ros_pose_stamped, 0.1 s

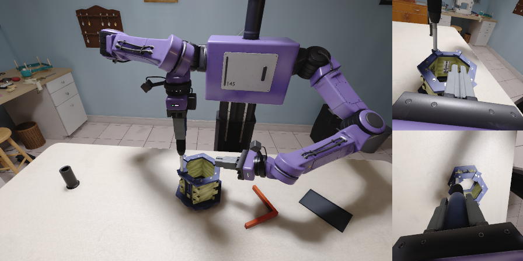R 443 -203 312, -1 2 -100, -100 -7 0, 34. L 407 -82 173, -27 -93 -26, -96 28 0, 4. Base. Camera 889 -95 620, -82 -12 -56, -15 99 1
right_pose: {position: {x: 0.4432, y: -0.2033, z: 0.3121}, orientation: {x: -0.731, y: 0.682, z: 0.011, w: 0.007}}
right_gripper: {position: 0.0340}
left_pose: {position: {x: 0.4068, y: -0.0816, z: 0.1729}, orientation: {x: 0.477, y: -0.636, z: 0.364, w: 0.486}}
left_gripper: {position: 0.0037}
base: {forward: 0.0000, left: 0.0000, turn_left: 0.000}

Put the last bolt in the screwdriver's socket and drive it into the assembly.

right_pose: {position: {x: 0.4431, y: -0.2025, z: 0.3079}, orientation: {x: -0.731, y: 0.682, z: 0.012, w: 0.007}}
right_gripper: {position: 0.0246}
left_pose: {position: {x: 0.4066, y: -0.0813, z: 0.1731}, orientation: {x: 0.477, y: -0.636, z: 0.364, w: 0.486}}
left_gripper: {position: 0.0069}
